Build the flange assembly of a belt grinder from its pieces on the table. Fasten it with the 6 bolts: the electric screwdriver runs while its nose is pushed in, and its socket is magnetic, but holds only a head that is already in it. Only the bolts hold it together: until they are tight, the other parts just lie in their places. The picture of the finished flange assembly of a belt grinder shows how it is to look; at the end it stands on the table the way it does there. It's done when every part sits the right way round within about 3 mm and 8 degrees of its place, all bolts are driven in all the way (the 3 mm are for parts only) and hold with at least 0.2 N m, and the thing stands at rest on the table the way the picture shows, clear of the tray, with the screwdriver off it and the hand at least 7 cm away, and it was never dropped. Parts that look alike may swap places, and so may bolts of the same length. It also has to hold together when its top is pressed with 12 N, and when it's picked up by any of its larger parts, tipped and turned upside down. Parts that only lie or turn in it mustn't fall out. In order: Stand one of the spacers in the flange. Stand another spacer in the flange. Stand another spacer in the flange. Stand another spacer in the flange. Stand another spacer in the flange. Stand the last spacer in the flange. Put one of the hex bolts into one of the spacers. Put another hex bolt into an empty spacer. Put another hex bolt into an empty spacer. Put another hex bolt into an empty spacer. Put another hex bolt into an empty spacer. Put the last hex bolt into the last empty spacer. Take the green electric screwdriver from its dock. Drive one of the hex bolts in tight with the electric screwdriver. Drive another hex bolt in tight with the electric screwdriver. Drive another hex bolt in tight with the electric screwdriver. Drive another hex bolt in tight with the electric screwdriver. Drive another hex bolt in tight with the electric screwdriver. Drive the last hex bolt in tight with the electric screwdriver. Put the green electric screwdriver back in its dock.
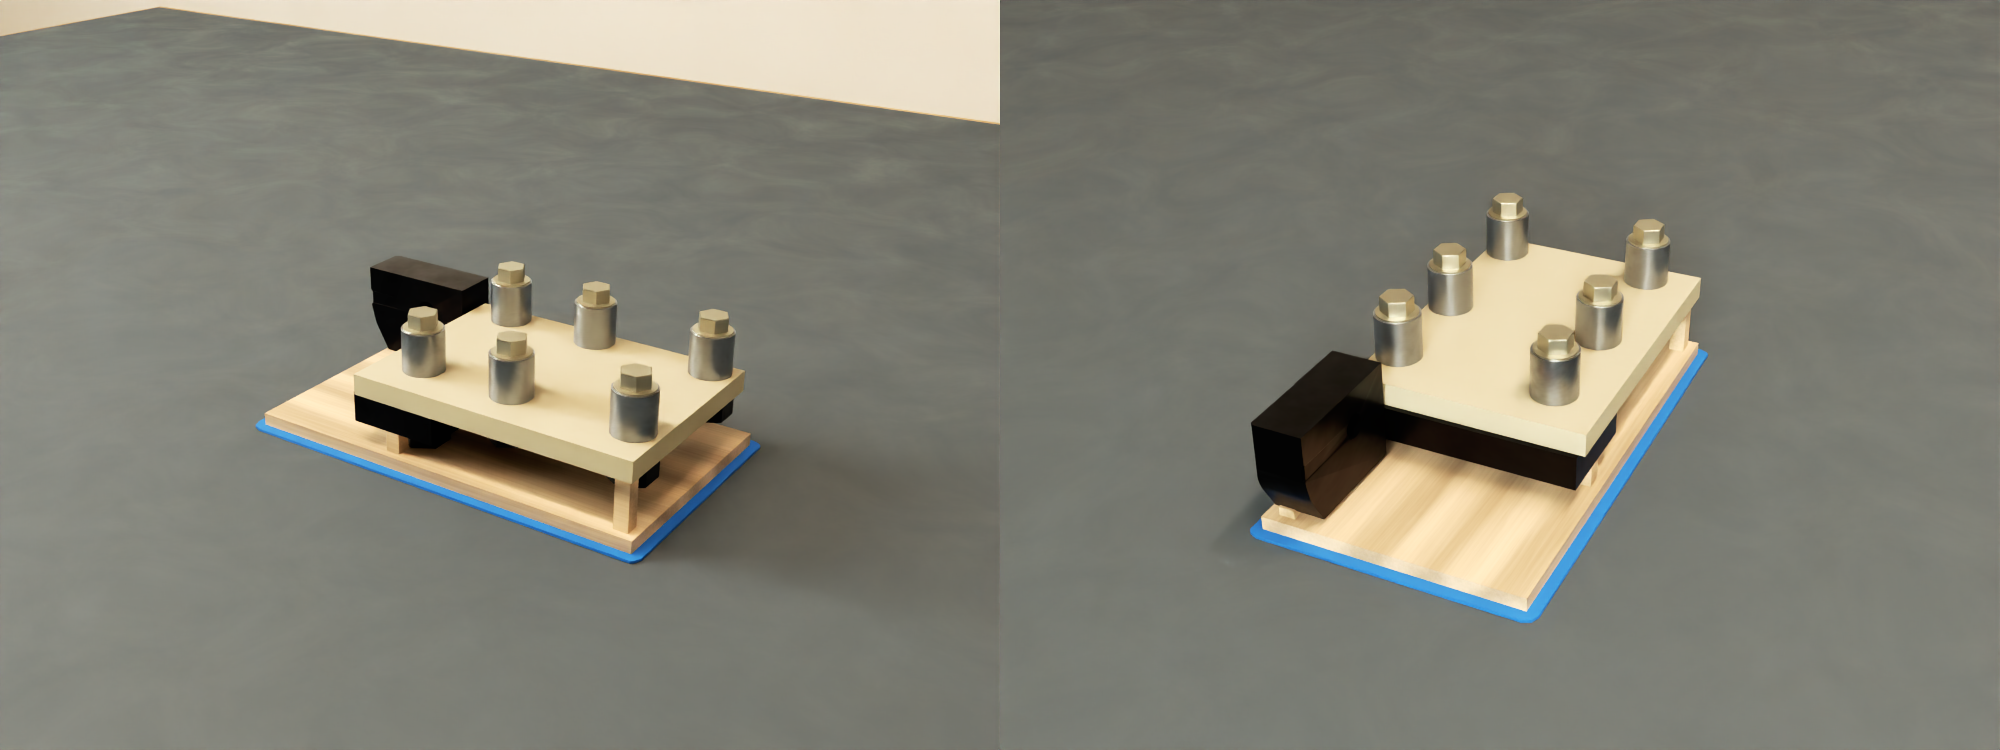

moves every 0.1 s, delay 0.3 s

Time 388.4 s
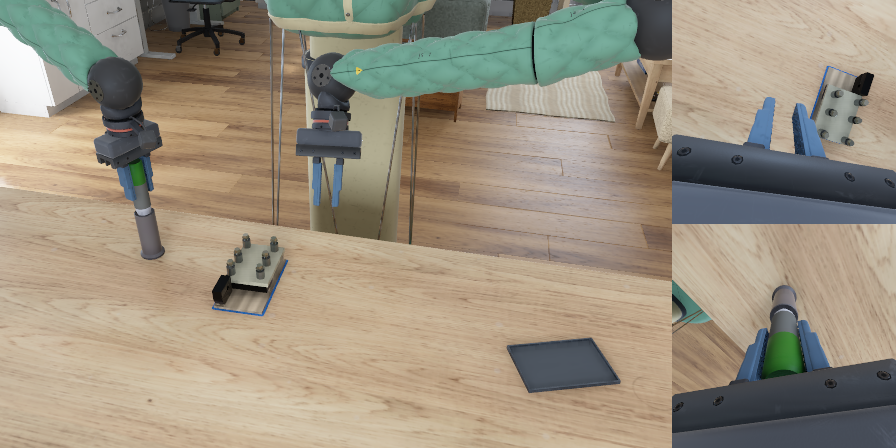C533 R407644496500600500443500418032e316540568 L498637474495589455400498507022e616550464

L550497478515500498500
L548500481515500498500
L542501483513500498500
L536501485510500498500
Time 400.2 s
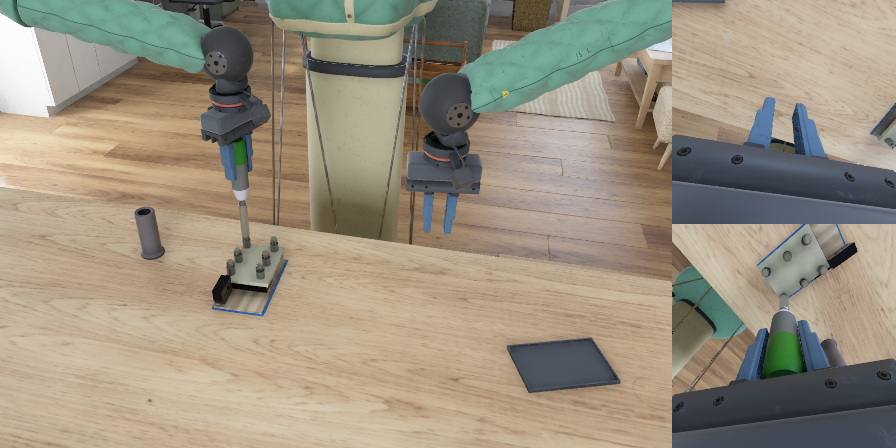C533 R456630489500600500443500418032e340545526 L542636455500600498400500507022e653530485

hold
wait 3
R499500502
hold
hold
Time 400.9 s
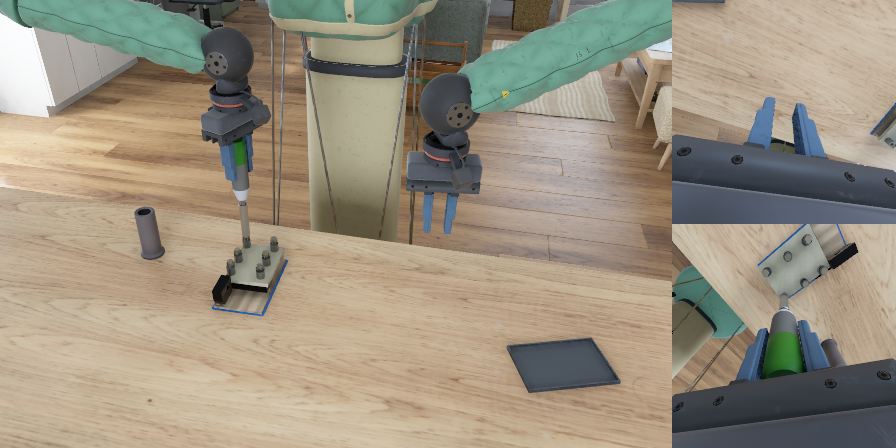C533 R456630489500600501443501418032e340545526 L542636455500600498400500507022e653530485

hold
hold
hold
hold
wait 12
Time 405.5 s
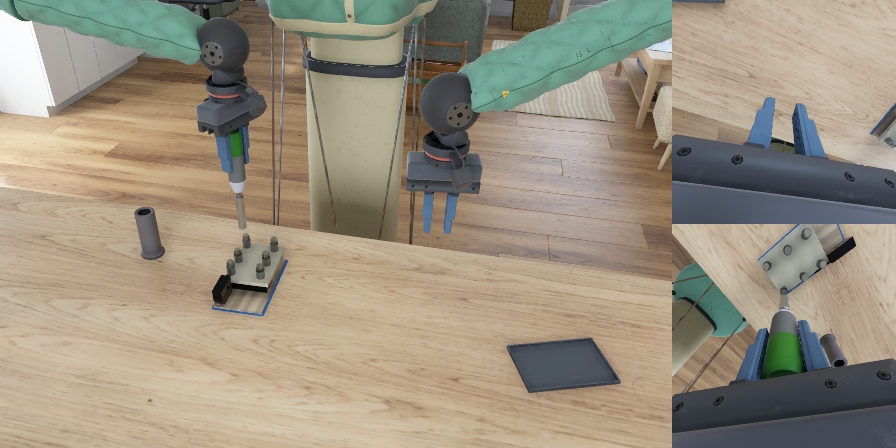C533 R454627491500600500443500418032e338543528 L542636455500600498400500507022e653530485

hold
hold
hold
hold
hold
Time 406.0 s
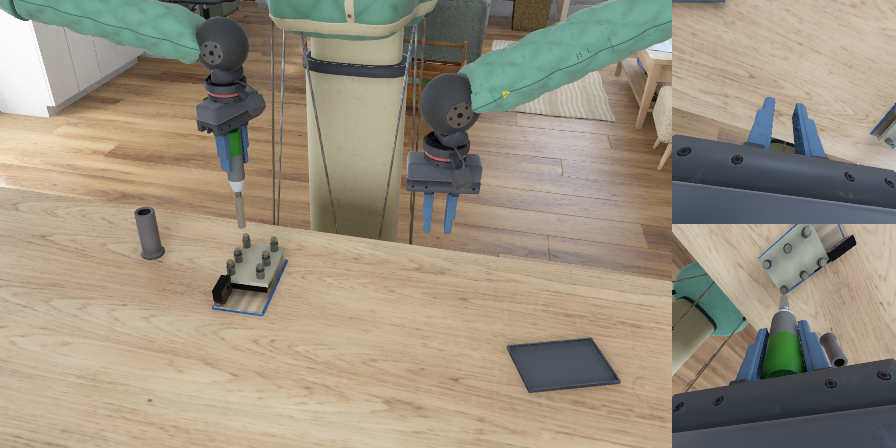C533 R454627492500600500443500418032e338543528 L542636455500600498400500507022e653530485

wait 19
R500498501
R502499498
R505501496
R505503496
R503503498
R501502500
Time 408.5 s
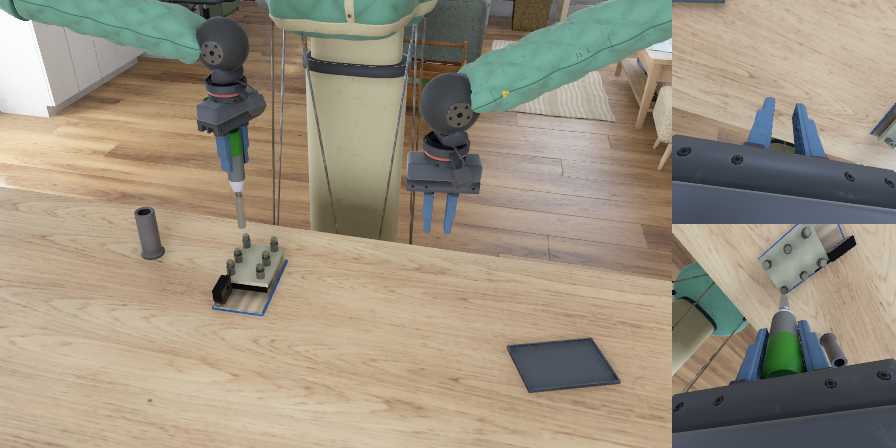C533 R455627491500600500443500418032e338543528 L542636455500600498400500507022e653530485

R500501501
R499501502
hold
R499500501
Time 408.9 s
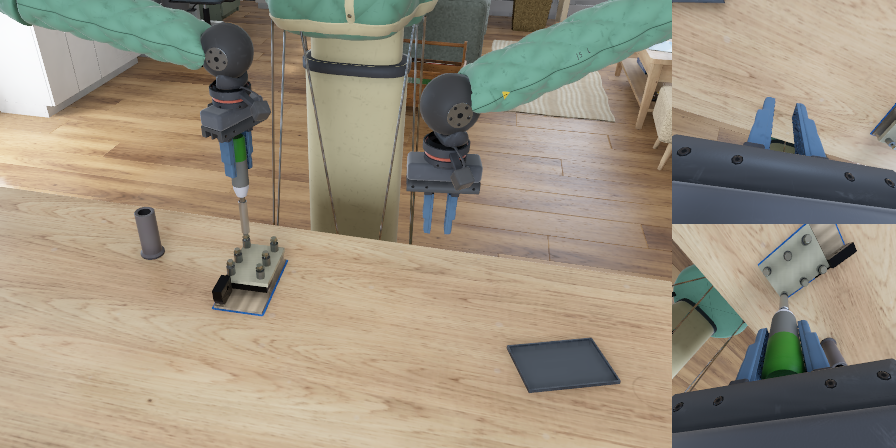C533 R456629490500600500443500418032e340544526 L542636455500600498400500507022e653530485

hold
R500500501
R499500502
R499500502
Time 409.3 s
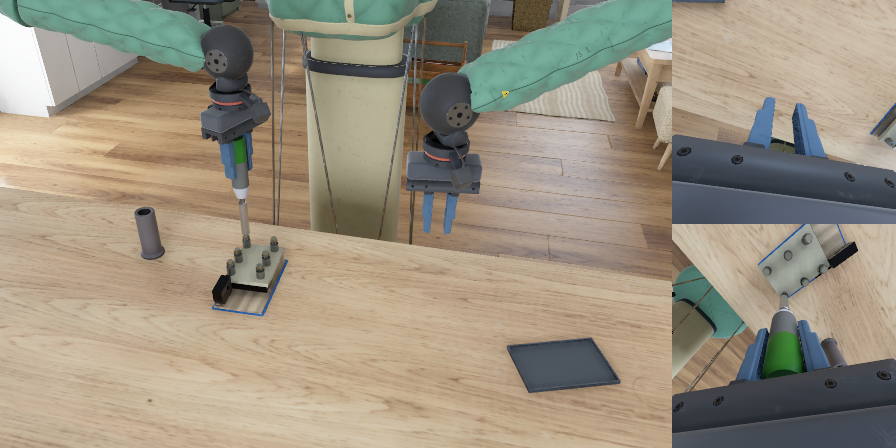C533 R456630490500600500443500418032e340545526 L542636455500600498400500507022e653530485

R499500501
hold
hold
hold
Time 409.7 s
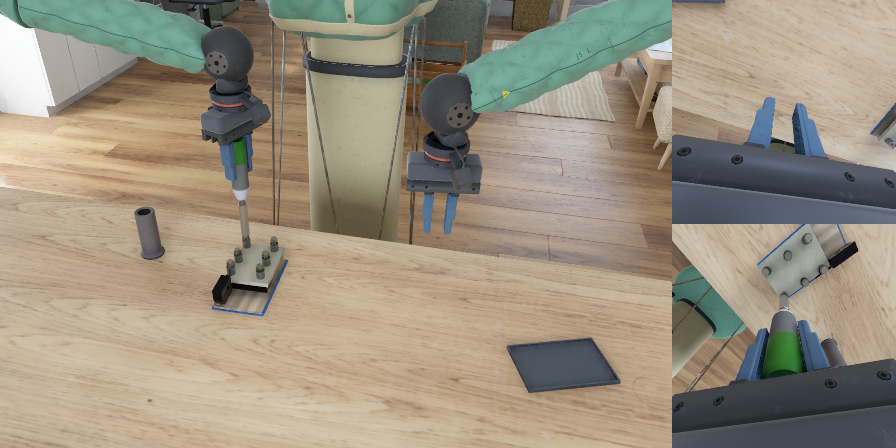C533 R456630490500600500443500418032e340545527 L542636455500600498400500507022e653530485

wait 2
R499501501
R499504501
R499504502
R499503502
hold
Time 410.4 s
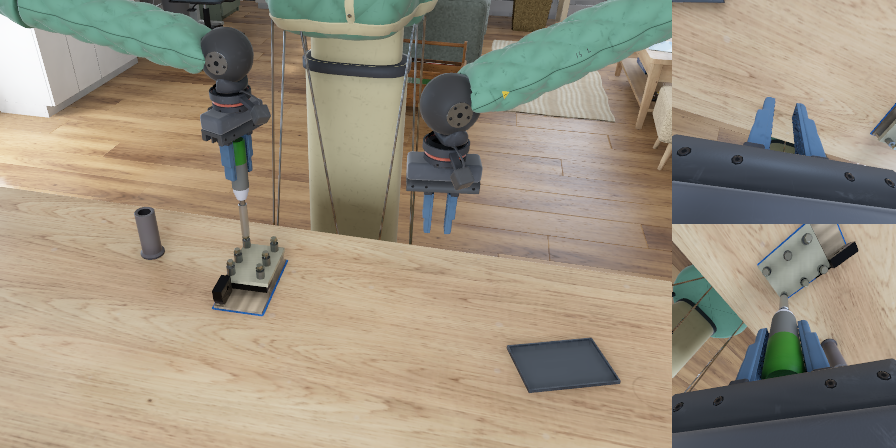C533 R456630490500600501443501418032e340545526 L542636455500600498400500507022e653530485

hold
hold
hold
R498500501499500501500
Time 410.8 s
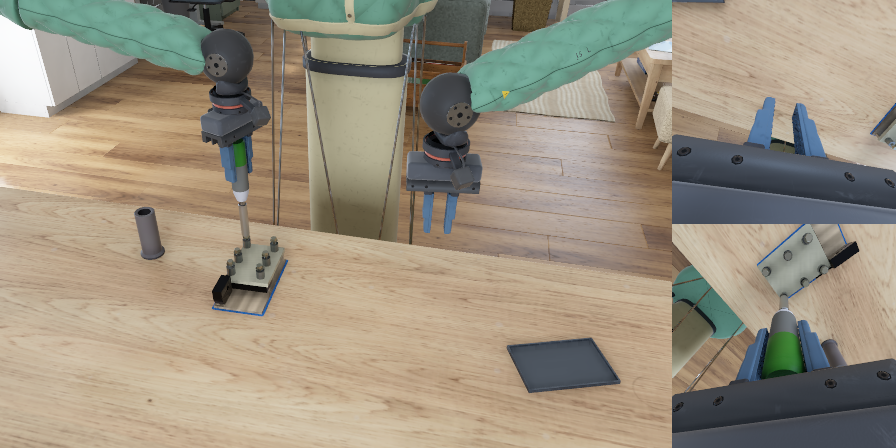C533 R456631490500600500443500418032e340546527 L542636455500600498400500507022e653530485

R498498502
hold
hold
hold
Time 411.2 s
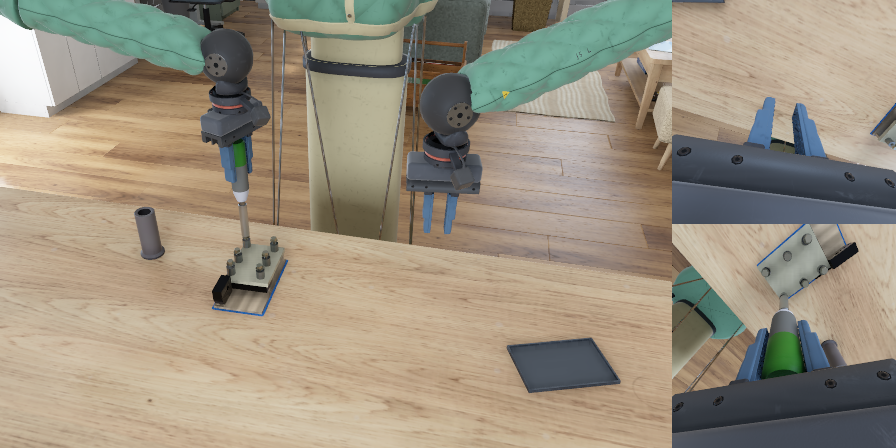C533 R456631490500600500443500418032e340546527 L542636455500600498400500507022e653530485

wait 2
R499499501
R499497502
R498494502
R497491504e499493500
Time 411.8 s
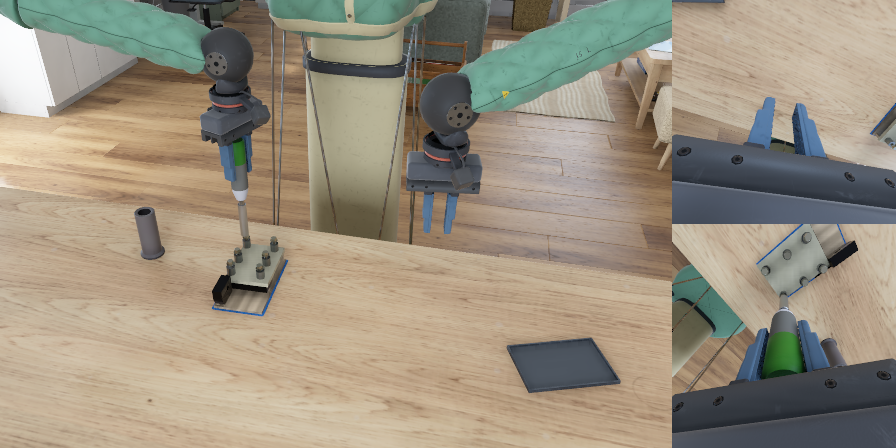C533 R456631490500600500443500418032e340545527 L542636455500600498400500507022e653530485

R496490505
R496491506
R496494505
R498496503
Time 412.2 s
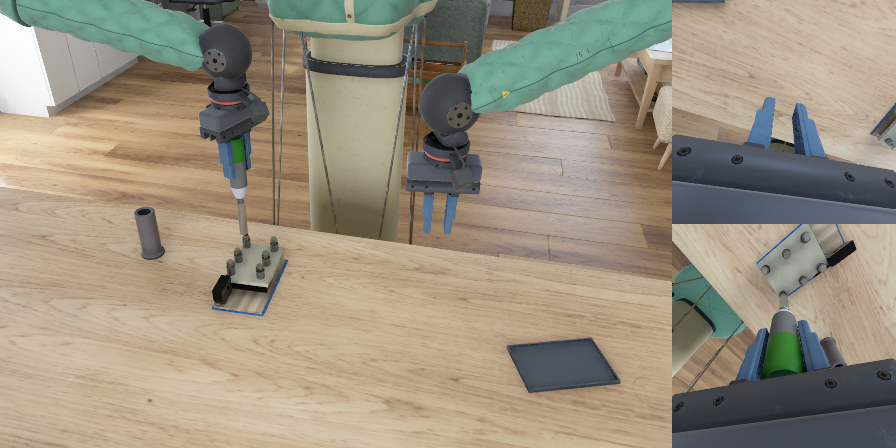C533 R455629490500600500443500418032e339544527 L542636455500600498400500507022e653530485

hold
hold
hold
hold
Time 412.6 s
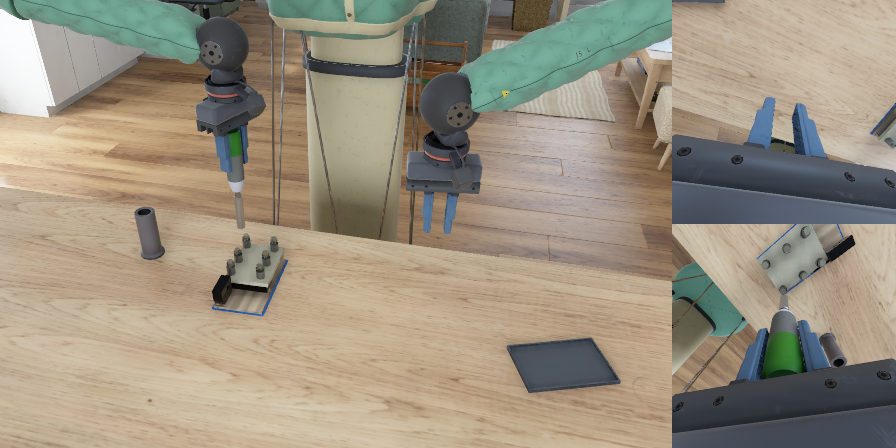C533 R454627492500600500443500418032e338542528 L542636455500600498400500507022e653530485

hold
hold
hold
hold
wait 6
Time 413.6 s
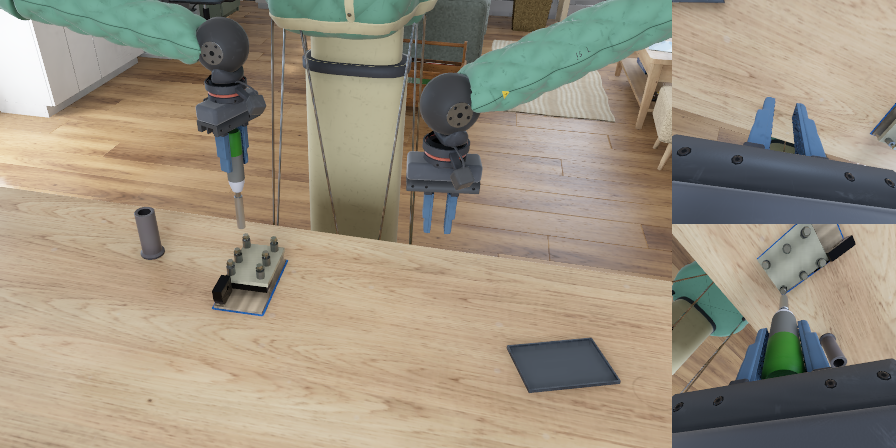C533 R454627491500600500443500418032e338543528 L542636455500600498400500507022e653530485

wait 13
R501499499
R503501497
R504502497
R503502498
R502502499
R500502500
R499502501
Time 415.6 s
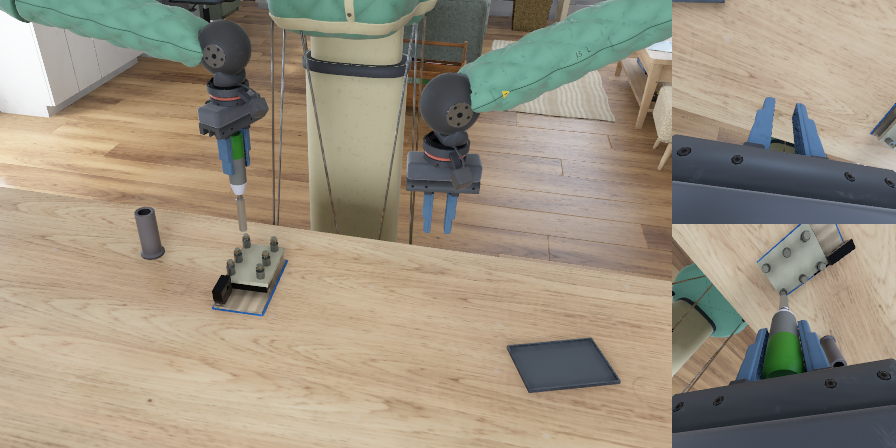C533 R455628490500600500443500418032e339543527 L542636455500600498400500507022e653530485

R499501502
hold
R500499502
R500499501
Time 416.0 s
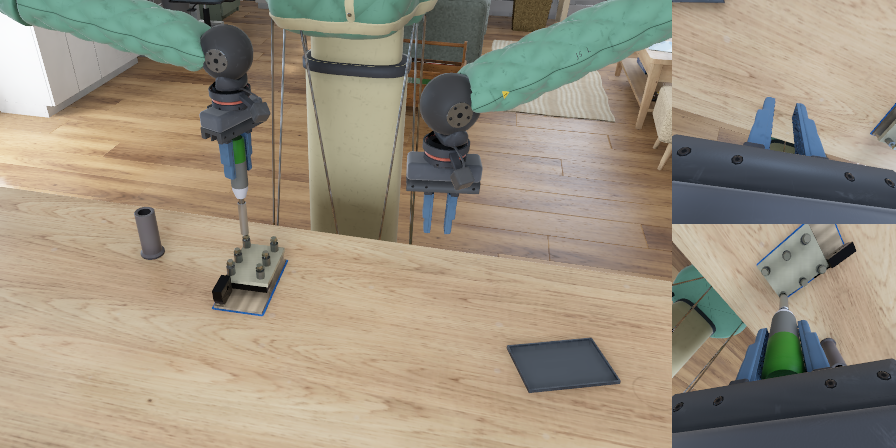C533 R456630489500600500443500418032e340544526 L542636455500600498400500507022e653530485

R500500501
R500500501
R500500501
hold
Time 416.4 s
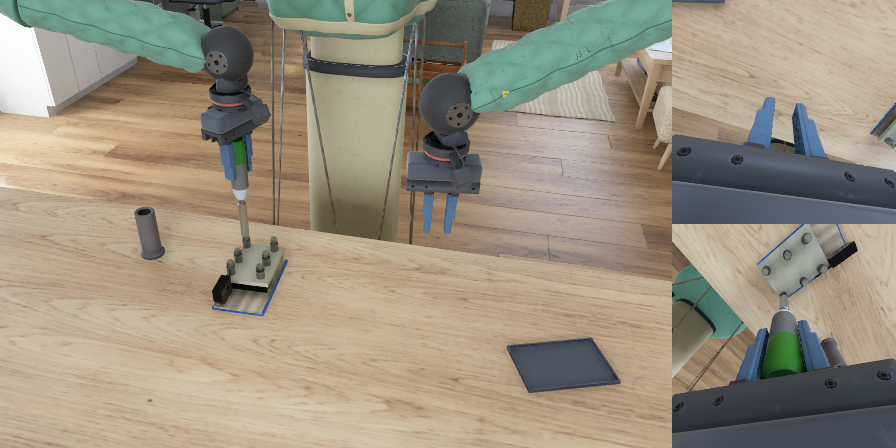C533 R456630490500600500443500418032e340545526 L542636455500600498400500507022e653530485

hold
hold
hold
hold
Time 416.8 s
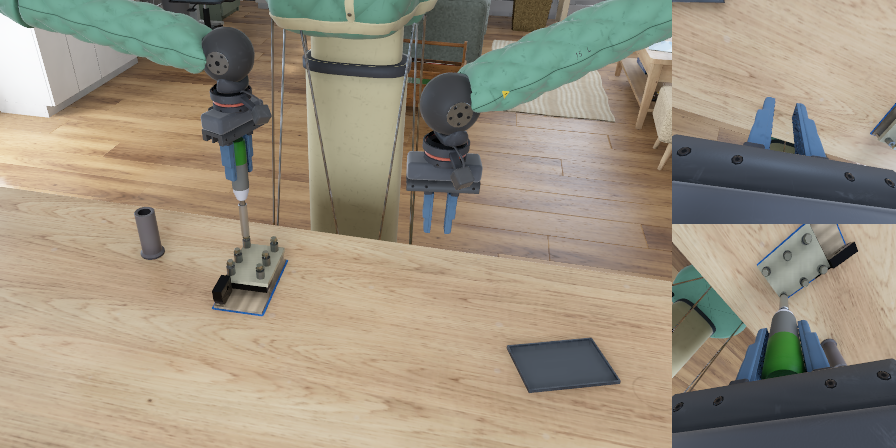C533 R456630490500600500443500418032e340545526 L542636455500600498400500507022e653530485

R500502501
R500504501
R500504501
hold
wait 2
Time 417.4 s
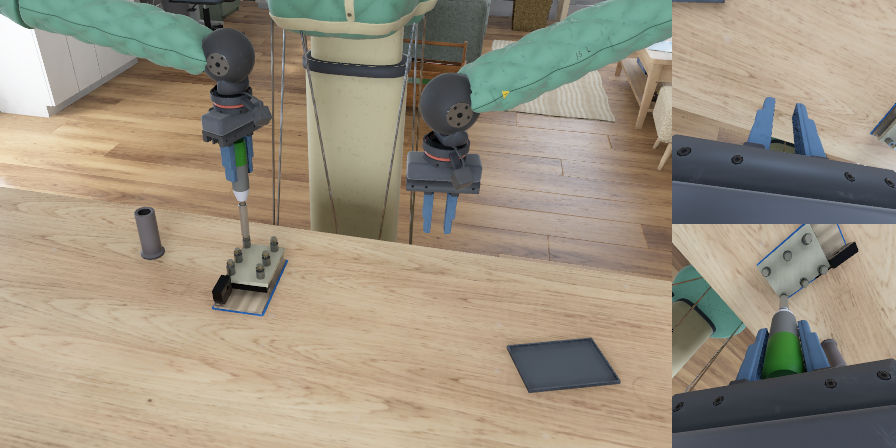C533 R456631489500600500443500418032e340545526 L542636455500600498400500507022e653530485

hold
L499498501
R499500502
hold
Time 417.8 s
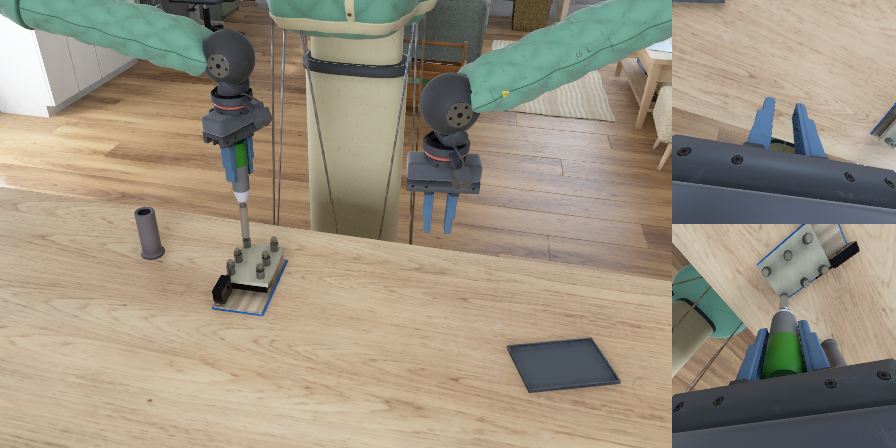C533 R456632490500600501443500418032e341546526 L542636455500600498400500507022e653530485

R499501502
R499502501
R499503501
R499503501
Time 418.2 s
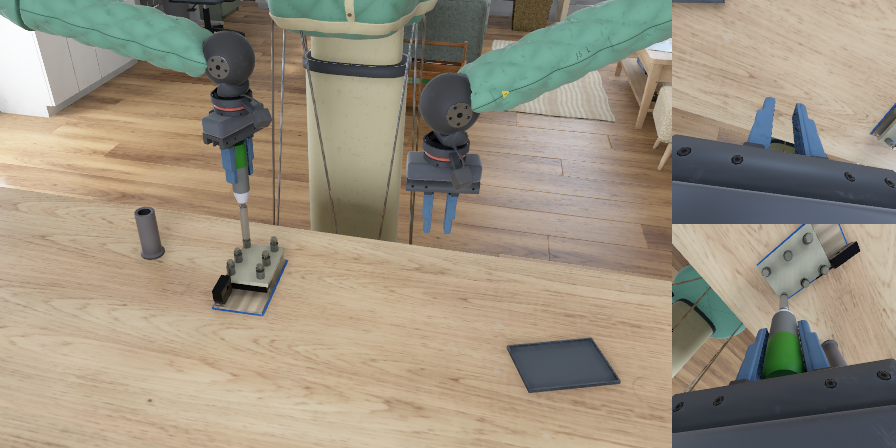C533 R456632490500600500443500418032e340546526 L542636455500600498400500507022e653530485

hold
R499503501
hold
hold
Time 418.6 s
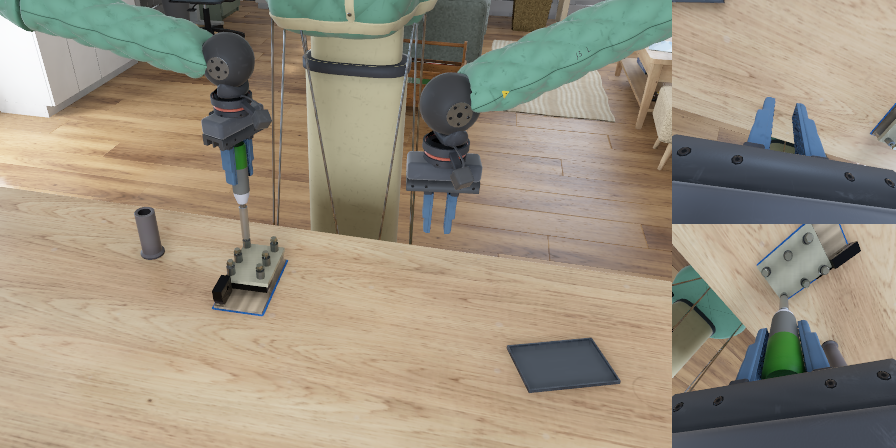C533 R456633490500600500443500418032e340546526 L542636455500600498400500507022e653530485

R499502501
hold
R499502501
R499503501
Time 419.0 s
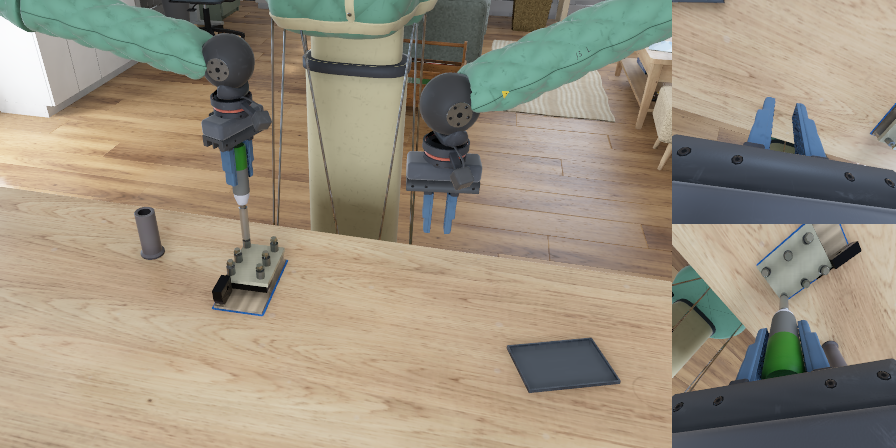C533 R456633490500600501443500418032e340546526 L542636455500600498400500507022e653530485

hold
hold
R499502502
R499503502
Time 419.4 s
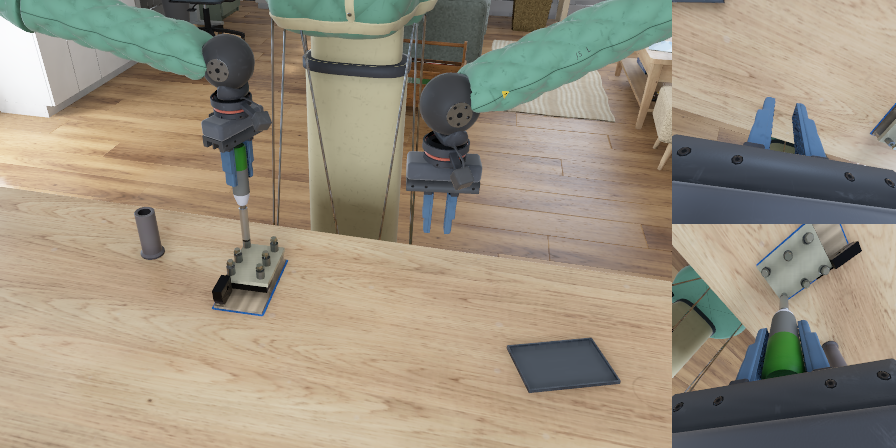C533 R456633490500600501443501418032e340547526 L542636455500600498400500507022e653530485

hold
hold
hold
R499503501
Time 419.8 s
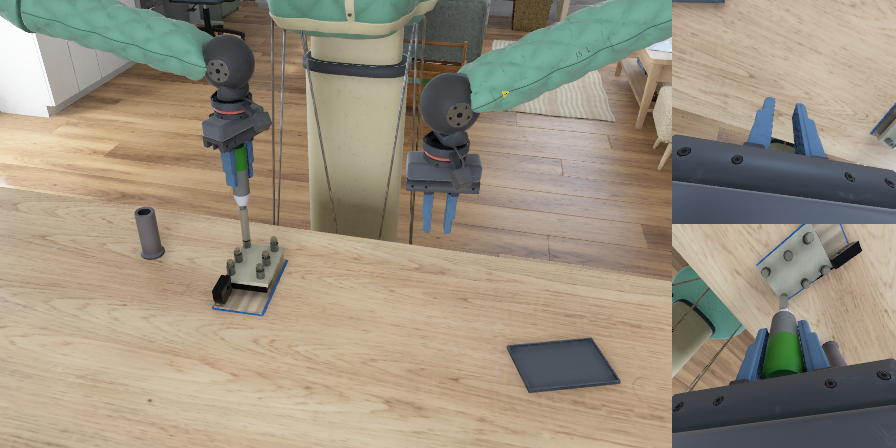C533 R456634490500600500443500418032e340547526 L542636455500600498400500507022e653530485

hold
R499503501
R499503502
hold
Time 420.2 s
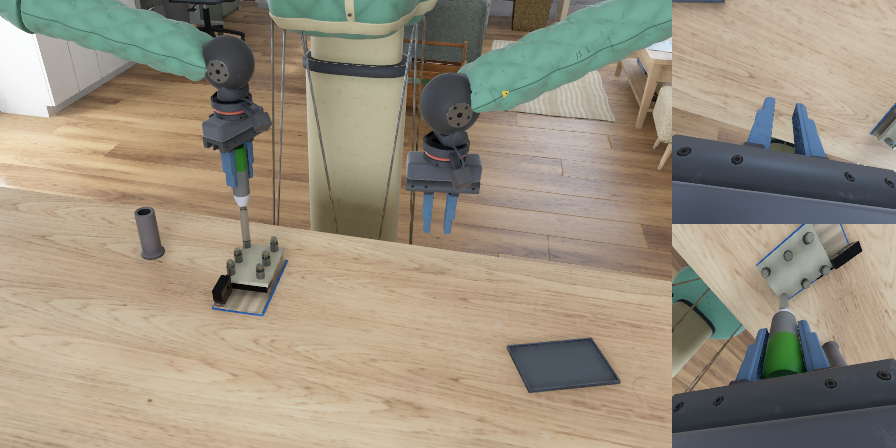C533 R456634490500600500443500418032e340547526 L542636455500600498400500507022e653530485

R498503501
R499503501
R499504501
R499505501
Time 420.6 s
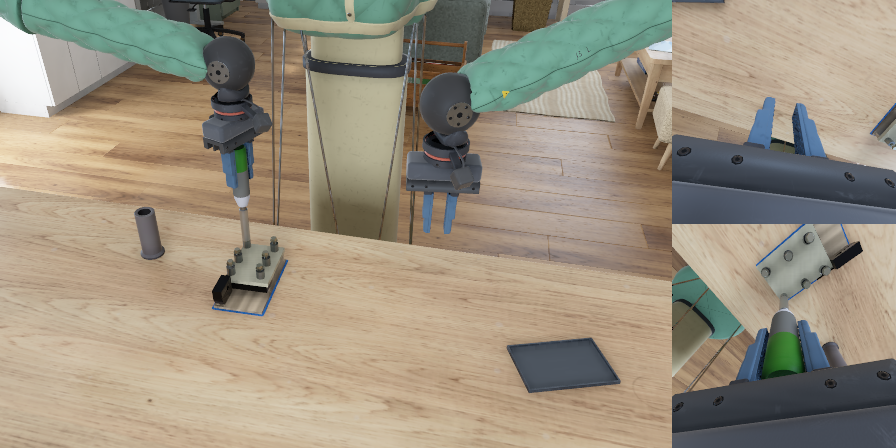C533 R456634490500600500444500417032e340547527 L542636455500600498400500507022e653530485

R499506501
R499498501500500500500
hold
hold
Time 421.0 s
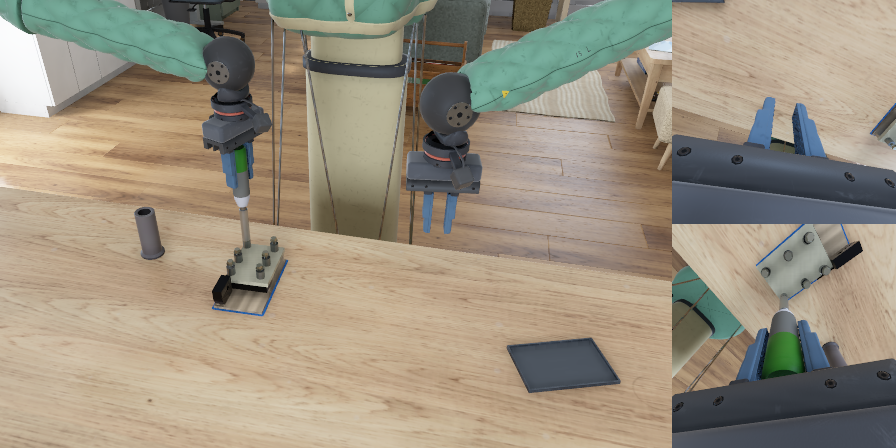C533 R456634490500600500443500418032e340547526 L542636455500600498400500507022e653530485

hold
hold
hold
hold
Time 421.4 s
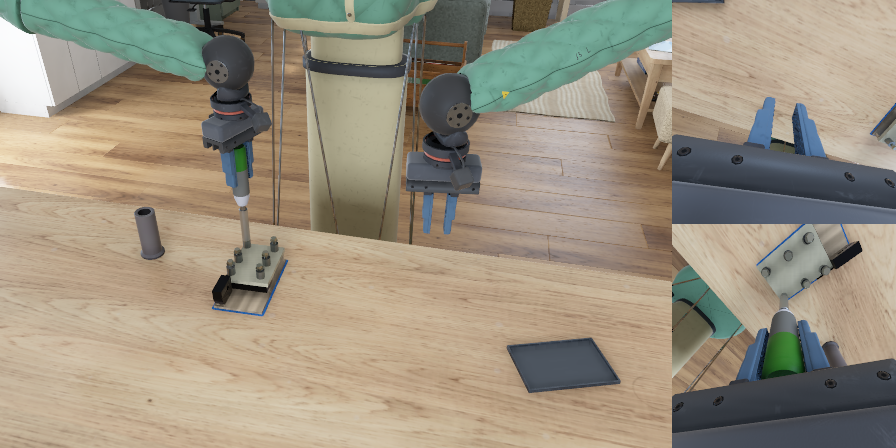C533 R456634490500600501444501417032e340547527 L542636455500600498400500507022e653530485

hold
hold
hold
hold
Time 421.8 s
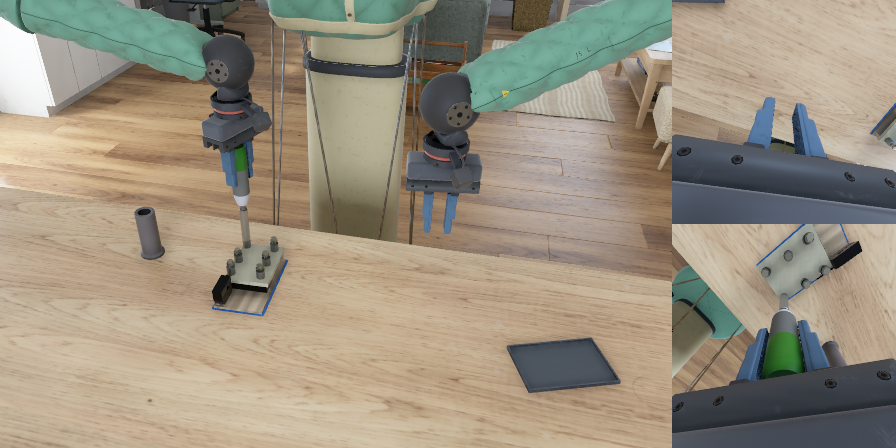C533 R456633490500600501444501417032e340547527 L542636455500600498400500507022e653530485

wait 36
R499498501
R499495501
R499490501
R498485499
R495483492
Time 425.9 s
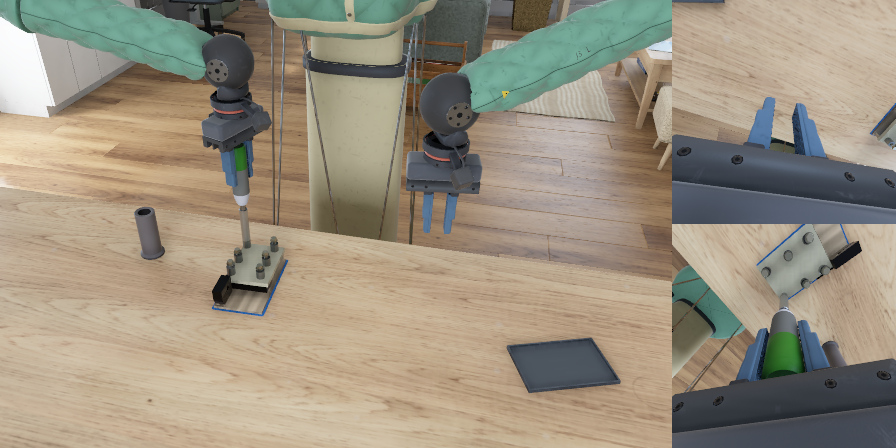C533 R456633490500600501443501418032e340547527 L542636455500600498400500507022e653530485

R492485485
R491489480
R491493480
R493497487
